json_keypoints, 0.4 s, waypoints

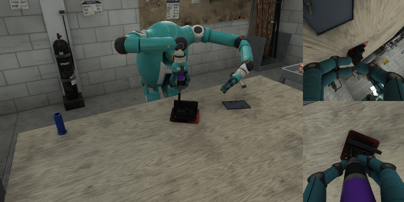R 503 -163 186, -4 3 -100, 21 98 3, 20, tips 0 -20 145, 12 16 146, -12 20 145. L 525 141 97, 11 -85 -52, 75 -27 60, 7, tips 0 13 129, 12 -11 131, -12 -11 131. Base. Camera 1411 -722 664, -81 35 -47, 41 91 -3
{"right": {"points": [506.9, -167.0, 306.0, 498.6, -182.5, 185.6, 506.9, -143.2, 186.7], "thumb": [0.0, -19.6, 144.9], "index": [11.5, 15.7, 145.6], "middle": [-11.5, 19.8, 145.3]}, "left": {"points": [512.1, 242.5, 160.1, 535.5, 137.4, 105.3, 515.4, 144.7, 89.3], "thumb": [0.0, 12.6, 129.4], "index": [11.5, -11.2, 130.6], "middle": [-11.5, -11.1, 130.7]}, "base": [0.0, 0.0, 0.000]}

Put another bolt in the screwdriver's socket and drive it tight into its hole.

{"right": {"points": [506.5, -166.8, 307.6, 499.9, -175.2, 187.4, 505.2, -150.0, 188.1], "thumb": [0.0, 7.9, 131.6], "index": [11.5, -4.0, 136.6], "middle": [-11.5, -6.3, 133.2]}, "left": {"points": [535.9, 252.7, 176.3, 567.1, 170.1, 94.0, 540.9, 170.1, 88.4], "thumb": [0.0, 12.2, 129.2], "index": [11.5, -10.9, 130.5], "middle": [-11.5, -12.0, 130.5]}}
